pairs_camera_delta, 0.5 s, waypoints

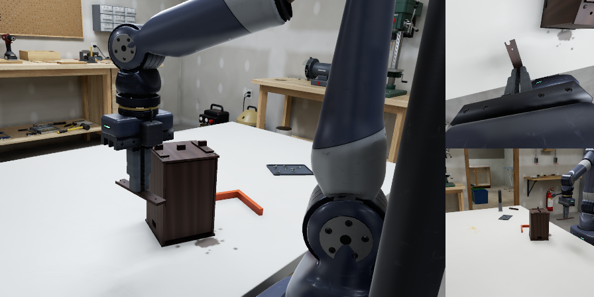R -143 59 626, -6 96 29, 68 -17 71, 7. Base. Camera 436, 6 -96 -29

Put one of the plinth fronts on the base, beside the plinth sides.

position x=+16 y=-46 z=+14 rotation rx=-1.7 ry=+31.7 rz=+9.4 grip=-7 | base forward=+0 left=+0 turn_left=+0.0
